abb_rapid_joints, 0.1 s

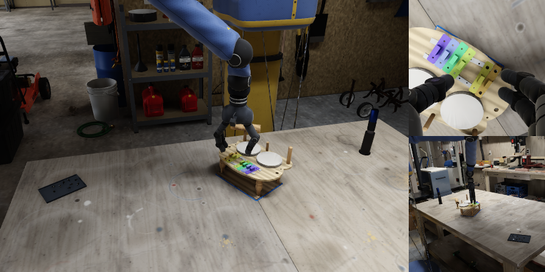R joints 86 52 -123 109 -56 -13 -92, 622 -349 149, 0 1 -100, -56 -83 0, 69, tips 0 -47 177, 15 46 178, -15 45 178. Torso joints 945. Base. Camera 1607 -702 793, -84 20 -50, 23 97 0
MoveAbsJ [86.4,51.7,-122.9,109.1,-56.3,-13.3,-91.7], vmax, fine, tool0;
g_MoveTo 69.5;
Set_thumb [0.0,-46.5,176.9];
Set_index [15.2,45.6,178.4];
Set_middle [-15.2,45.3,178.3];
Set_torso [944.5];
Set_base [0.0,0.0,0.0];

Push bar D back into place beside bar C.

MoveAbsJ [87.9,51.3,-125.2,109.0,-55.0,-12.6,-104.4], vmax, fine, tool0;
g_MoveTo 69.6;
Set_thumb [0.0,-46.7,176.9];
Set_index [15.2,45.7,178.3];
Set_middle [-15.2,45.4,178.2];
Set_torso [942.2];
